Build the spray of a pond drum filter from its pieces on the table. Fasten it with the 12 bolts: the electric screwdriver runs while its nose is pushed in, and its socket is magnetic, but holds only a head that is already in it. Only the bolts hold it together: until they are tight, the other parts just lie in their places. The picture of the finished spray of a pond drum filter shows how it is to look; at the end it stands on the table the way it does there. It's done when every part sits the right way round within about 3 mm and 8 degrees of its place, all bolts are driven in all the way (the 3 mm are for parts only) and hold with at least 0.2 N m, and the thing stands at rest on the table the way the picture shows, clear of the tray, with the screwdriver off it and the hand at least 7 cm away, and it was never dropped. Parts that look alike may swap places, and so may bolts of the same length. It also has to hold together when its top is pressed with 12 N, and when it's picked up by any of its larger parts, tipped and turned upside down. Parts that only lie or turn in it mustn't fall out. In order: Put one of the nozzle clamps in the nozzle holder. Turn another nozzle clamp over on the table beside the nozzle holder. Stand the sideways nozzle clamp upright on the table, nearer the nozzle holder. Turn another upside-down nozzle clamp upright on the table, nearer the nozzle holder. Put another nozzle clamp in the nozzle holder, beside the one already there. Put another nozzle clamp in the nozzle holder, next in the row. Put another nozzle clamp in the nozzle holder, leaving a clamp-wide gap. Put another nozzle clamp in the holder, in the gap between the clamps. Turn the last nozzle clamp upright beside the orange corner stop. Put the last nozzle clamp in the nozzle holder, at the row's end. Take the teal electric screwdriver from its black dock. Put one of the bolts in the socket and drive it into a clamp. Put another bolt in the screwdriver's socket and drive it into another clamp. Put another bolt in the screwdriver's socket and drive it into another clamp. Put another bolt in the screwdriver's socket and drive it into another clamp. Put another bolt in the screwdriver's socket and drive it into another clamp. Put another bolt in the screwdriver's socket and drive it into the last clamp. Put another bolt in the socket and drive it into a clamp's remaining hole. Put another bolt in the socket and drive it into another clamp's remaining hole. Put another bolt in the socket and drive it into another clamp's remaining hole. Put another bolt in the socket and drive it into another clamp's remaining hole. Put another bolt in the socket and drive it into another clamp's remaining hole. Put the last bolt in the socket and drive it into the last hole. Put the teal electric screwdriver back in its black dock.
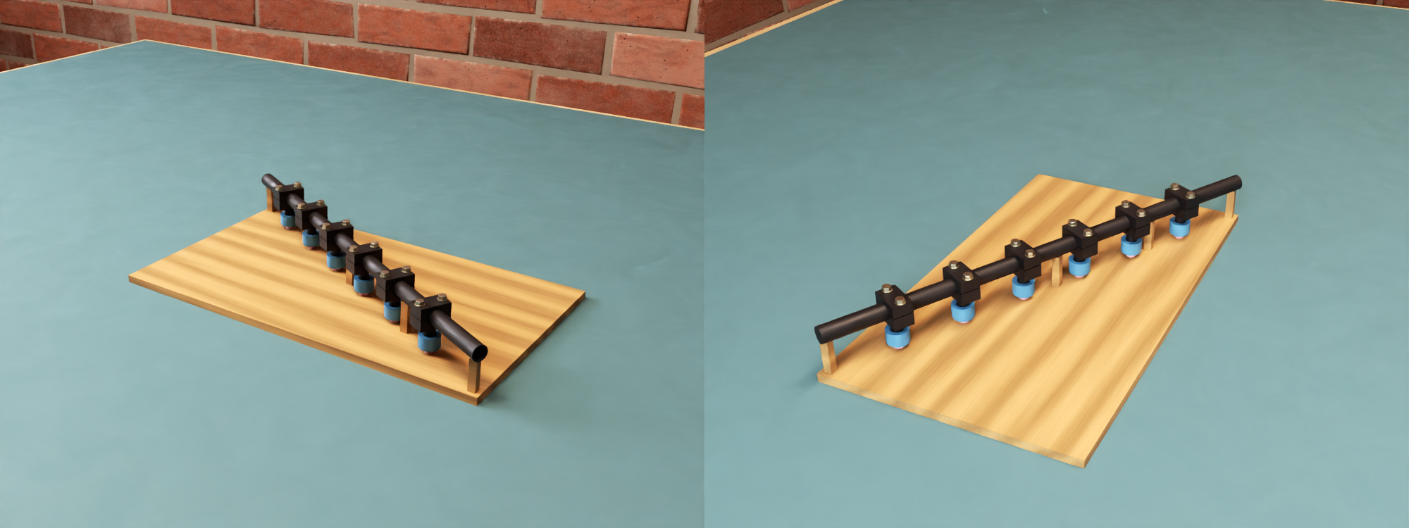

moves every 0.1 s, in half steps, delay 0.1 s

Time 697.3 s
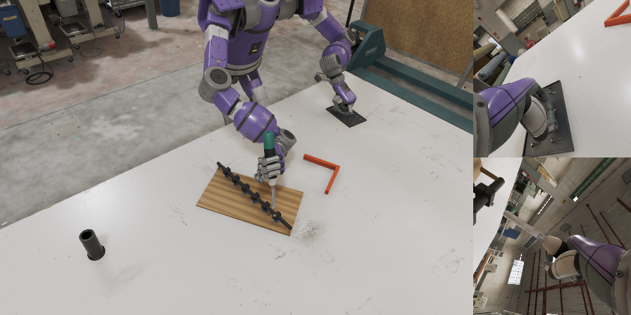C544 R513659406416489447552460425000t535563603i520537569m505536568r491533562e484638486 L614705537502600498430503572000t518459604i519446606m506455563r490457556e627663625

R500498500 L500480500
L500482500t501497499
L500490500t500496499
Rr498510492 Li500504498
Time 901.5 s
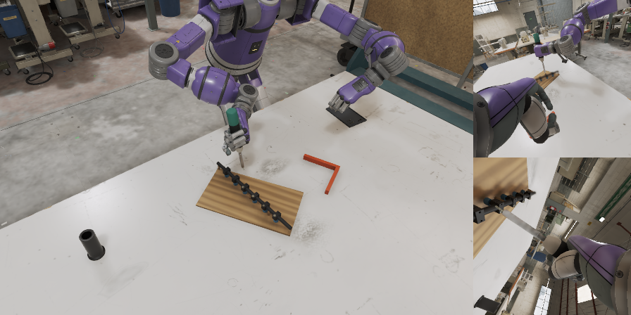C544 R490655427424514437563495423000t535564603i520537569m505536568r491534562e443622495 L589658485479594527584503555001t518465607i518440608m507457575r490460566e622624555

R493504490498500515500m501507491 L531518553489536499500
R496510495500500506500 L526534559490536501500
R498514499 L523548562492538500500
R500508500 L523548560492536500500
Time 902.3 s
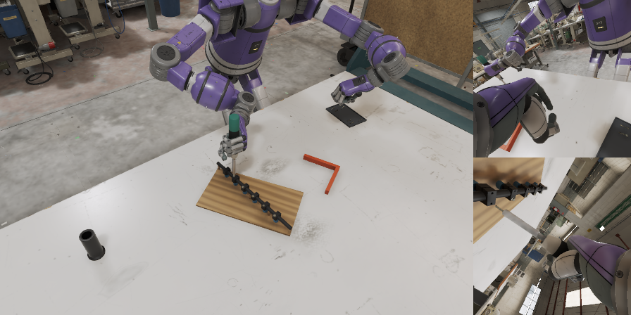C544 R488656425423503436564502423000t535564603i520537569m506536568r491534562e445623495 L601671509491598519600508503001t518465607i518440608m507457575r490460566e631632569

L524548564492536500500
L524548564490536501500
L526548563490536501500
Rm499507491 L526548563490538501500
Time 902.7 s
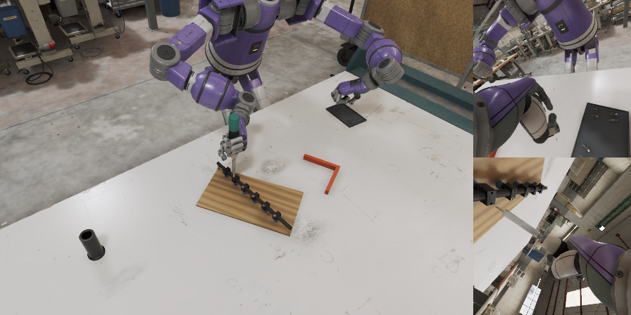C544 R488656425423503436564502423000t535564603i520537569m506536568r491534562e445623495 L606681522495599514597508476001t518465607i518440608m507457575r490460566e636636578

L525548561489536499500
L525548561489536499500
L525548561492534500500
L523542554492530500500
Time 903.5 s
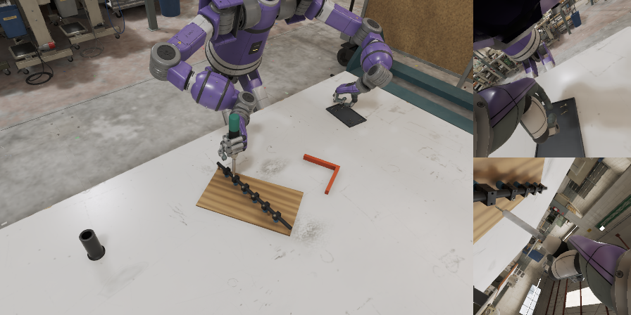C544 R488656425423503436564502423000t535564603i520537569m505536568r491534562e445623495 L616698544498600502577503436001t518465607i518440608m507457575r490460566e640640595

hold
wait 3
Rm501507491r498510492
hold
Ri502509488
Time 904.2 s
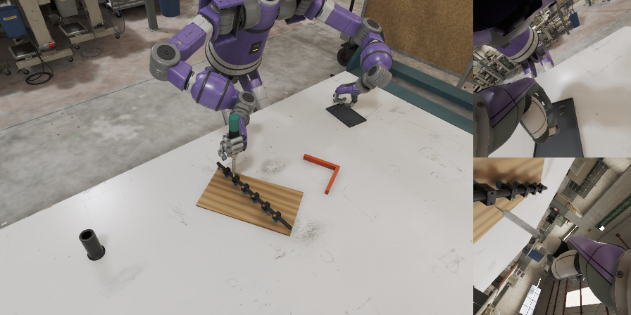C544 R488656425423503436564502423000t535564603i520537569m505536568r490534562e445623495 L616699544498600502576503435001t518465607i518440608m507457575r490460566e640640595

Rr499510492
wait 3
Rm500507490
hold
hold
Rr500510492
Rm499507491
Ri501509489
hold
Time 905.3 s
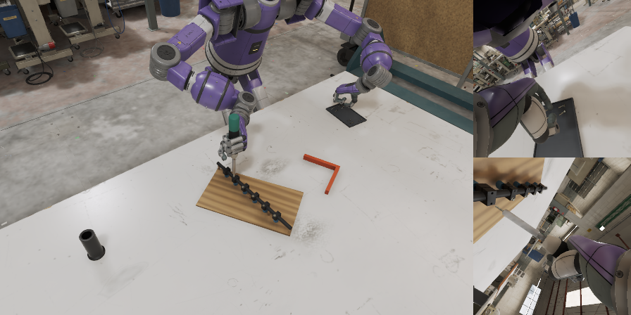C544 R488656425423503436564502423000t535564603i520537569m505536568r491534562e445623495 L616699544498600502576503435001t518465607i518440608m507457575r490460566e640640595

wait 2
Ri501509488r499510492
R499504498
R499508496
R499510496
R499506498m500507491
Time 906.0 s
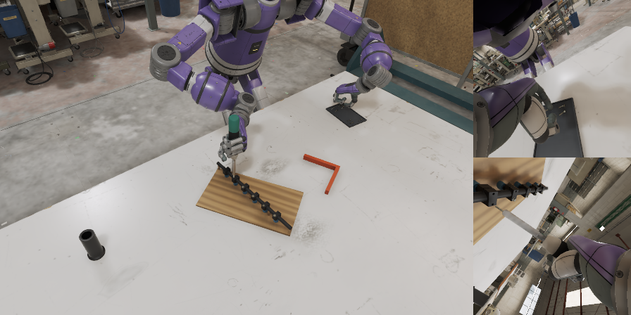C544 R488657424423503436564502423000t535564603i520537569m505536568r491534562e445623495 L616699544498600502576503435001t518465607i518440608m507457575r490460566e640640595

R500506500
R501506502
hold
Rm501507490
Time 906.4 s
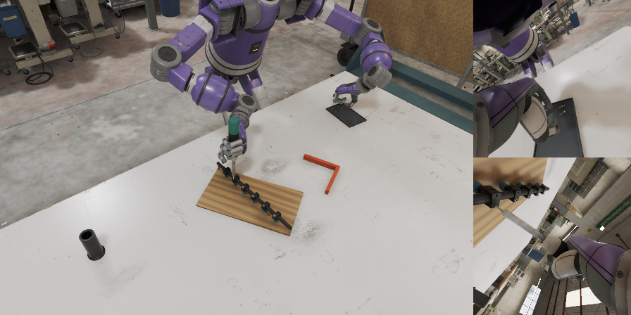C544 R487659424423503436564502423000t535564603i520537569m505536568r491534562e445624494 L616699544498600502576503435001t518465607i518440608m507457575r490460566e640640595

hold
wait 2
R500502500
R499500498
R497500497
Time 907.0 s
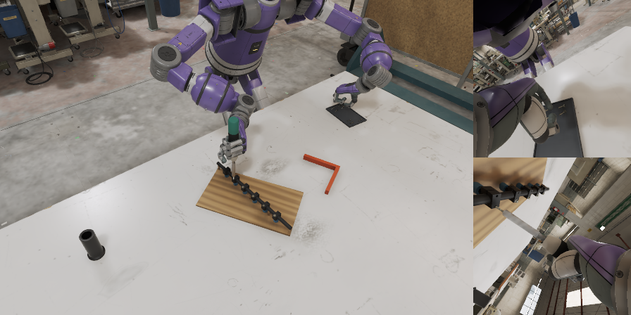C544 R487659424423503436564502423000t535564603i520537569m506536568r491534562e445624494 L616699544498600502576503435001t518465607i518440608m507457575r490460566e640640595

hold
Rm500507491
R499500502
hold
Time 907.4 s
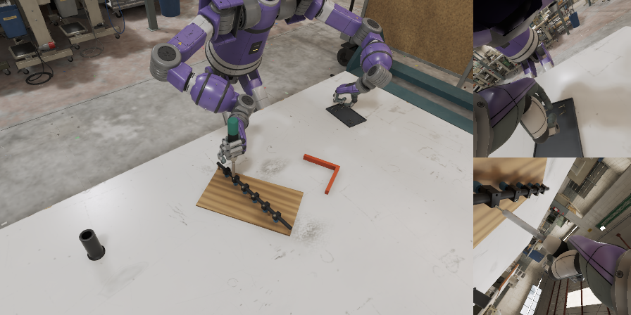C544 R487659424423504436564502423000t535564603i520537569m506536568r491534562e445624495 L616699544498600502576503435001t518465607i518440608m507457575r490460566e640640595

R499500504
R501500504m499507490
R503500503
R504500501
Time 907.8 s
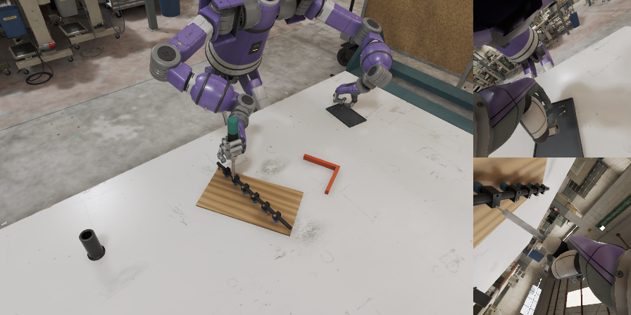C544 R487659424423504436564502423000t535564603i520537569m505536568r491534562e445624495 L616699544498600502576503435001t518465607i518440608m507457575r490460566e640640595

R506500498
R505500496
R501498496
R499498496
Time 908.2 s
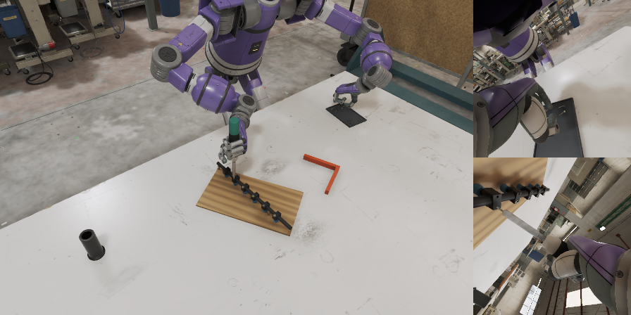C544 R488659424423503436564502423000t535564603i520537569m505536568r491534562e446624494 L616699544498600502576503435001t518465607i518440608m507457575r490460566e640640595

R495498497m500507491
hold
R499500502
hold
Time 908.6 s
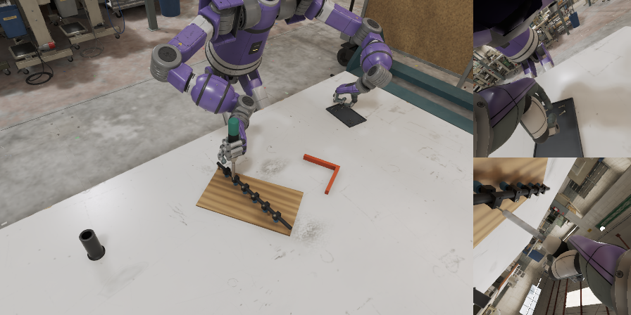C544 R487659423423503436564502423000t535564603i520537569m505536568r491534562e445624494 L616699544498600502576503435001t518465607i518440608m507457575r490460566e640640595

R501500504
Rm501507491
hold
Rr498510492
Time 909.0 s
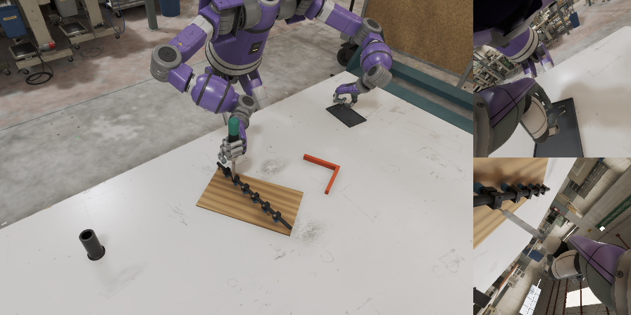C544 R487659424423503436564502423000t535564603i520537569m505536568r491534562e445624494 L616699544498600502576503435001t518465607i518440608m507457575r490460566e640640595

Ri501508488
hold
Rr499510492
hold
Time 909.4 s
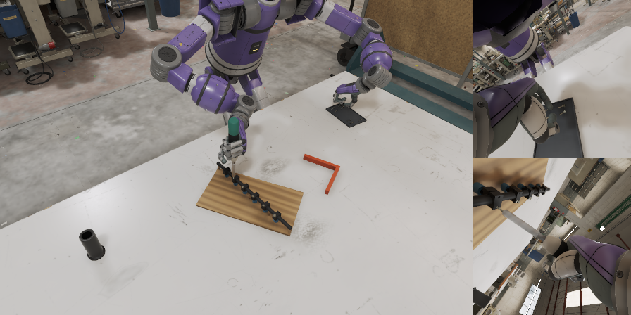C544 R487659424423503436564502423000t535564603i520537569m506536568r490534562e445624494 L616699544498600502576503435001t518465607i518440608m507457575r490460566e640640595

Rm500507490
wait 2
R500500500
R501502502r500510492
R501504502
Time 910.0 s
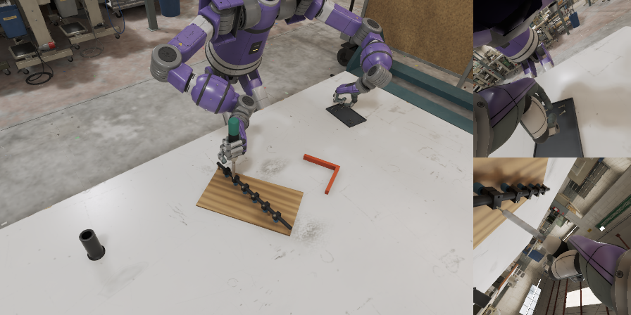C544 R487659424423503436564502423000t535564603i520537569m506536568r490534562e445624494 L616699544498600502576503435001t518465607i518440608m507457575r490460566e640640595

R502504501m499507491
R502504499
R500504500
hold
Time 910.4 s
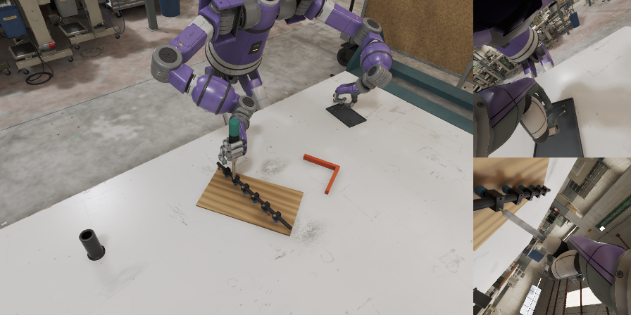C544 R488660424423503436564502423000t535564603i520537569m505536568r491534562e446625494 L616699544498600502576503435001t518465607i518440608m507457575r490460566e640640595

R498500501
hold
R499500502
R497498503m500507491
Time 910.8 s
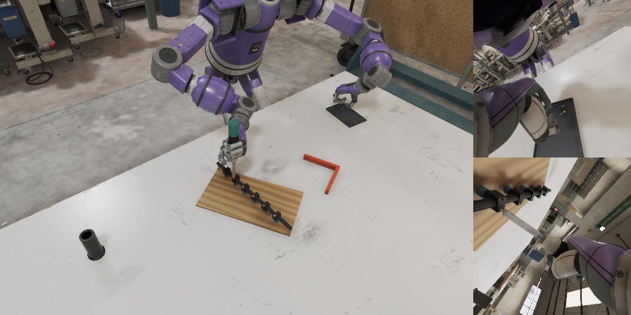C544 R488661424423503436564502423000t535564603i520537569m505536568r491534562e446625494 L616699544498600502576503435001t518465607i518440608m507457575r490460566e640640595

R497498503i502508488r499510492
R497500503
R499500502
hold
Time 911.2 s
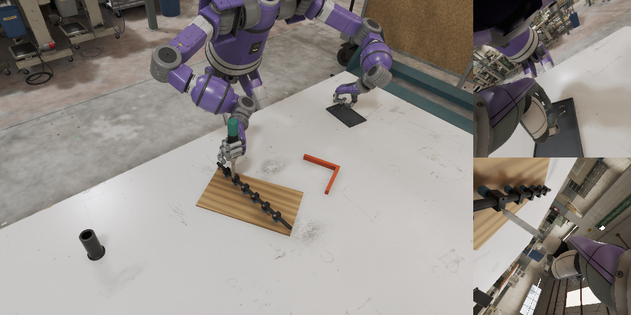C544 R487661425423503436564501423000t535564603i520537569m505536568r491534562e445625495 L616699544498600502576503435001t518465607i518440608m507457575r490460566e640640595

Rm500507491
hold
hold
hold
Ri501509488
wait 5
R499502498m501507490
R501506496
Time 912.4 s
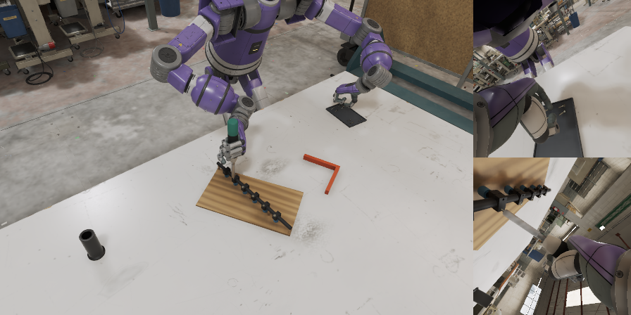C544 R487661425423503437564501423000t535564603i520537569m505536568r491534562e445625495 L616699544498600502576503435001t518465607i518440608m507457575r490460566e640640595

R501508496
R498510499
R498510499i501509488
R498510501m500507491
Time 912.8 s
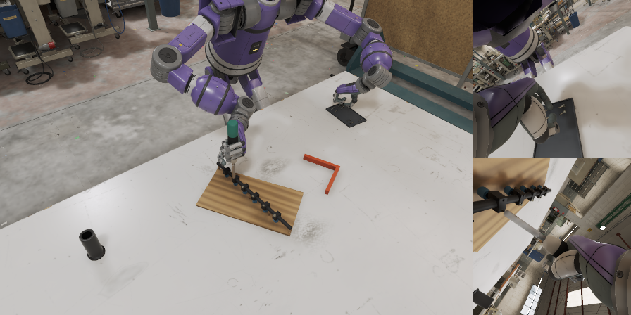C544 R487661424423504436564501423000t535564603i520537569m506536568r491534562e445625495 L616699544498600502576503435001t518465607i518440608m507457575r490460566e640640595

hold
R498508501
hold
R500508500499500504500
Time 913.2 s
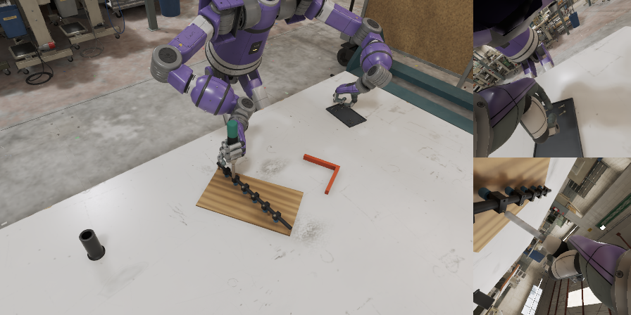C544 R487662424423505436564501423000t535564603i520537569m506536568r491534562e445625495 L616699544498600502576503435001t518465607i518440608m507457575r490460566e640640595

hold
Rm500507491
hold
R498508501
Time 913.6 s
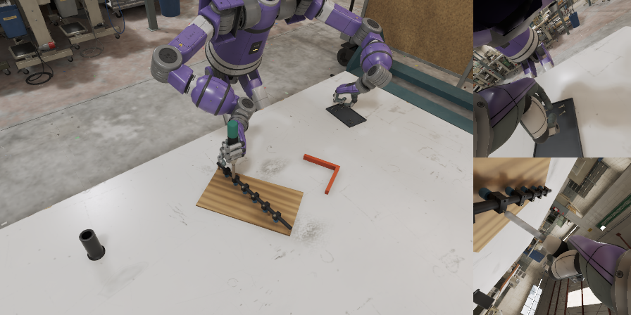C544 R487662424423504436564501423000t535564603i520537569m506536568r491534562e445625495 L616699544498600502576503435001t518465607i518440608m507457575r490460566e640640595

hold
hold
hold
Rm499507491
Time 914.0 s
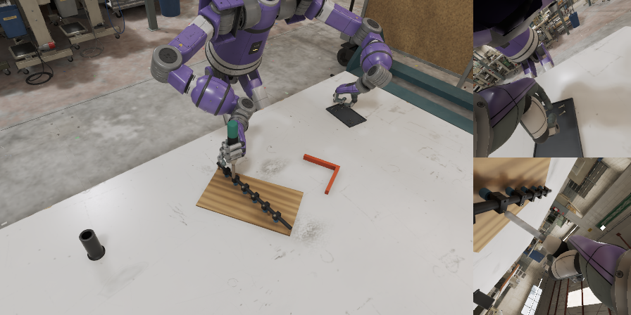C544 R487662424423504436564501423000t535564603i520537569m506536568r491534562e445625495 L616699544498600502576503435001t518465607i518440608m507457575r490460566e640640595

Rr498510492
R498508501
Rr499510492
hold
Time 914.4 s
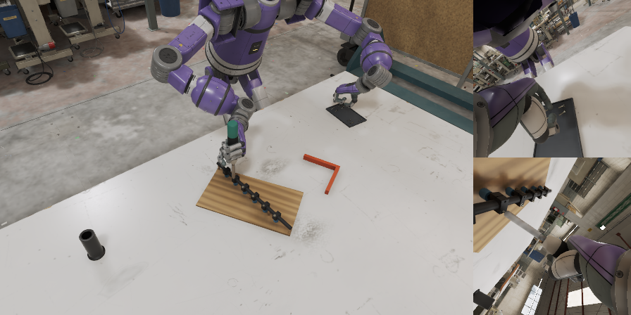C544 R487662424423504436564501423000t535564603i520537569m505536568r490533562e445625495 L616699544498600502576503435001t518465607i518440608m507457575r490460566e640640595

R498508501m500507491
hold
R498508499
Rm501507490
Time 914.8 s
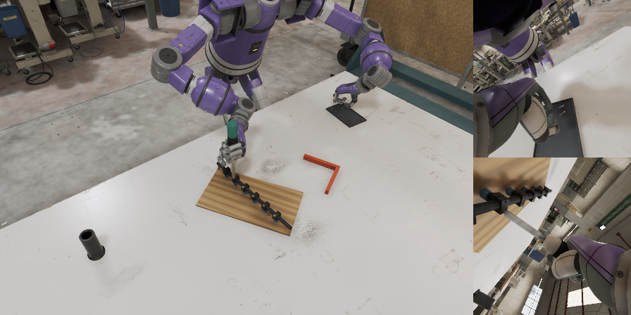C544 R487662424423504436564501423000t535564603i520537569m505536568r490534562e445625495 L616699544498600502576503435001t518465607i518440608m507457575r490460566e640640595

hold
R498508501
hold
hold
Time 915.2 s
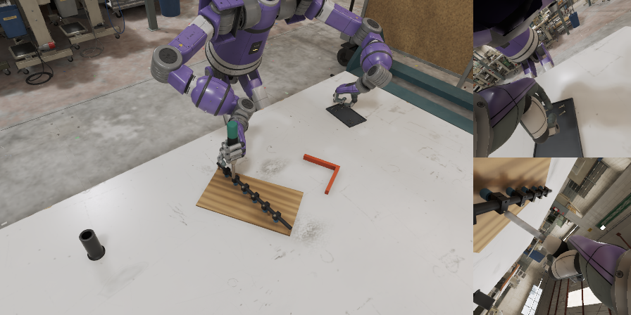C544 R487662424423505436564501423000t535564603i520537569m506536568r490534562e445625495 L616699544498600502576503435001t518465607i518440608m507457575r490460566e640640595

Rr500510492
hold
hold
Rm500507491
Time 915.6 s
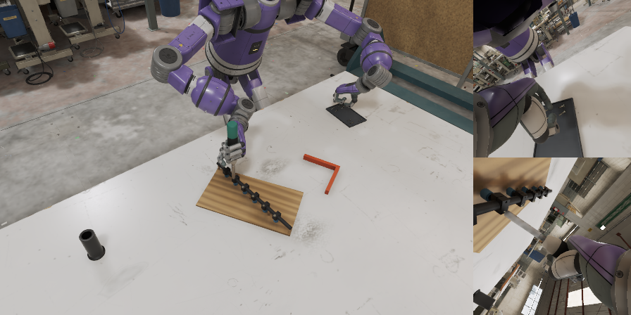C544 R487663424423505436564501423000t535564603i520537569m506536568r491534562e445625495 L616699544498600502576503435001t518465607i518440608m507457575r490460566e640640595

hold
R499508498
hold
hold
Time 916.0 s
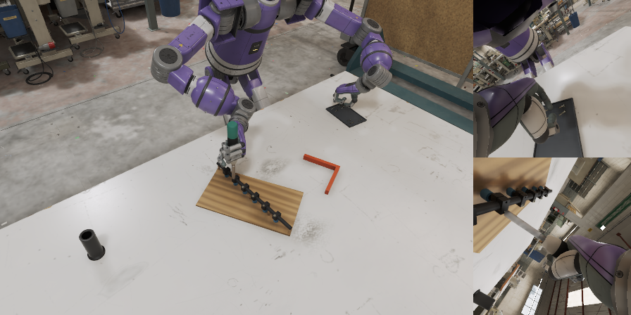C544 R487663424423504436564501423000t535564603i520537569m506536568r491534562e446625494 L616699544498600502576503435001t518465607i518440608m507457575r490460566e640640595

hold
R498508501
Rr499510492
hold
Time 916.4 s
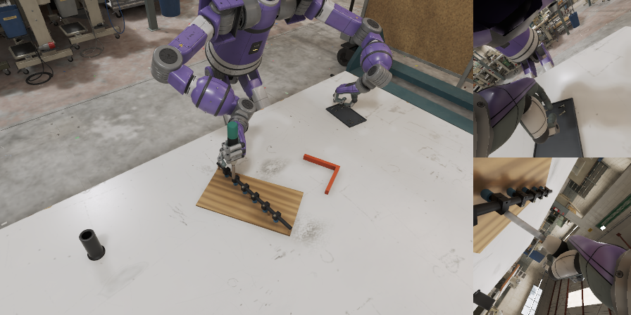C544 R487663424423505436564501423000t535564603i520537569m506536568r491534562e446625494 L616699544498600502576503435001t518465607i518440608m507457575r490460566e640640595

hold
hold
hold
hold
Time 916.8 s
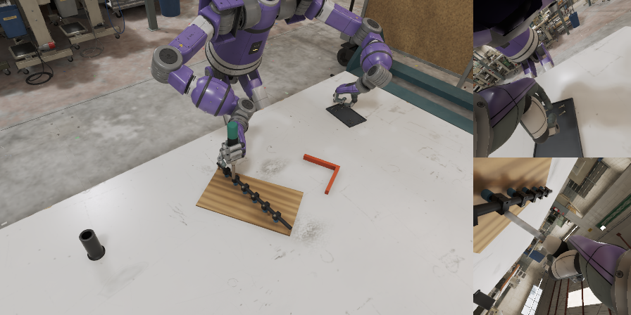C544 R487663424423505436564501423000t535564603i520537569m506536568r491534562e446625494 L616699544498600502576503435001t518465607i518440608m507457575r490460566e640640595

hold
hold
R498508501
hold
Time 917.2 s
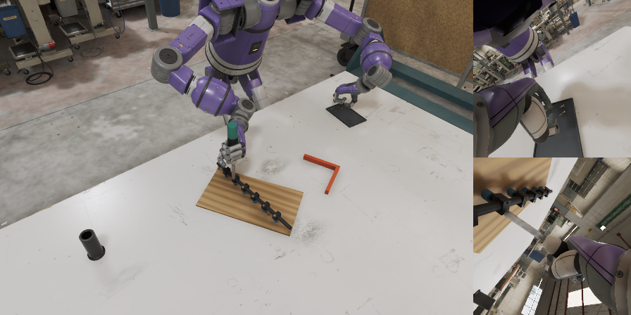C544 R487663424423504436564501423000t535564603i520537569m506536568r491534562e446625494 L616699544498600502576503435001t518465607i518440608m507457575r490460566e640640595

hold
hold
hold
hold
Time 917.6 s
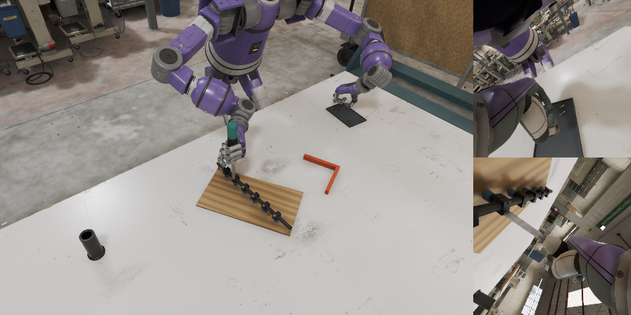C544 R487663424423505436564501423000t535564603i520537569m506536568r491534562e446625494 L616699544498600502576503435001t518465607i518440608m507457575r490460566e640640595

hold
hold
hold
hold
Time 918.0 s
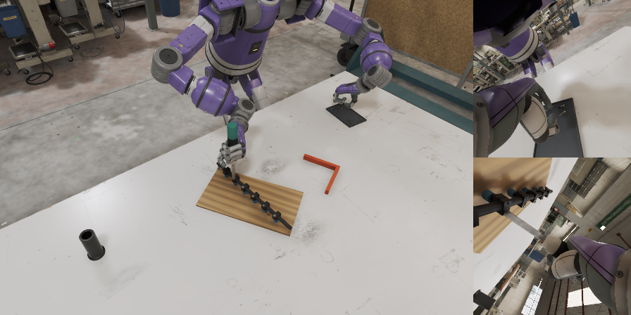C544 R487663424423504436564501423000t535564603i520538569m506537568r491534562e446625494 L616699544498600502576503435001t518465607i518440608m507457575r490460566e640640595

Ri502508487
hold
hold
Rm499507490
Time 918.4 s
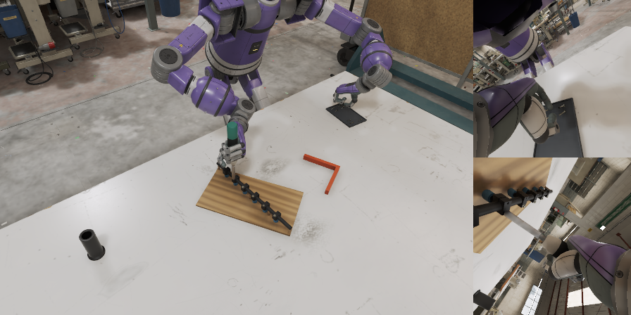C544 R487663424423504436564501423000t535564603i520537569m506536568r491534562e446625495 L616699544498600502576503435001t518465607i518440608m507457575r490460566e640640595

hold
hold
hold
Rm500507490
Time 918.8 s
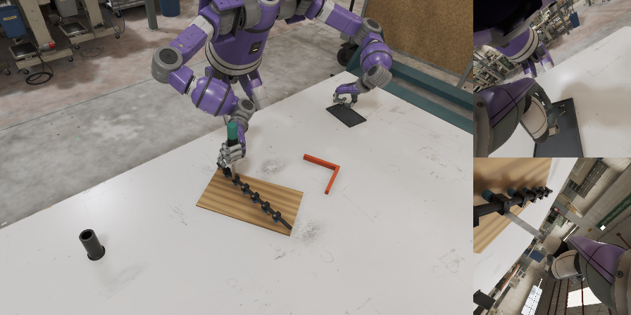C544 R487663424423504436564501423000t535564603i520537569m505536568r491534562e446625494 L616699544498600502576503435001t518465607i518440608m507457575r490460566e640640595

hold
Ri501508488
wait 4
Rm501507490
Rr499510491
hold
hold
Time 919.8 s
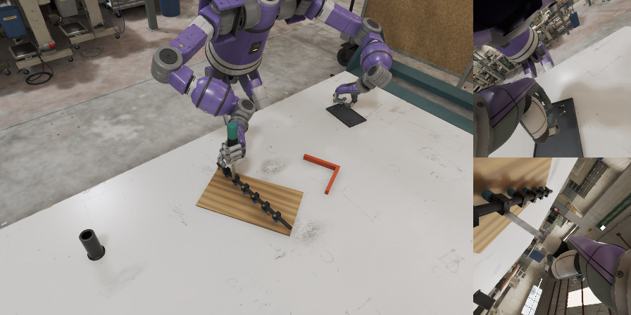C544 R487663424423504436564501423000t535564603i520537569m506536568r491533562e446625494 L616699544498600502576503435001t518465607i518440608m507457575r490460566e640640595

hold
Rm500507491
hold
Rr499510492
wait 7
Ri501509488
hold
hold
hold
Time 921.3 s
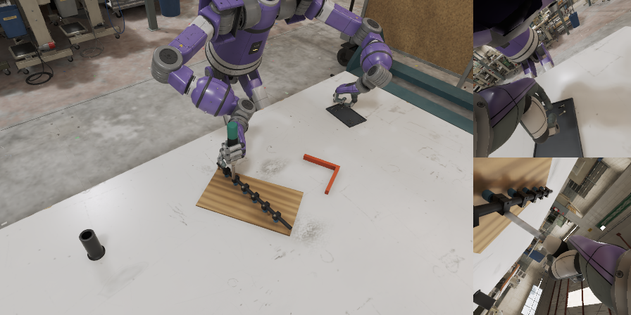C544 R487663424423504436564501423000t535564603i520537569m506536568r490533562e446625494 L616699544498600502576503435001t518465607i518440608m507457575r490460566e640640595

hold
hold
Rm499507491
hold
Rr500510492
hold
hold
Rm500507491
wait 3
R504504499500500508500m501507491 L501504502
R512500498500500515500 L503508503
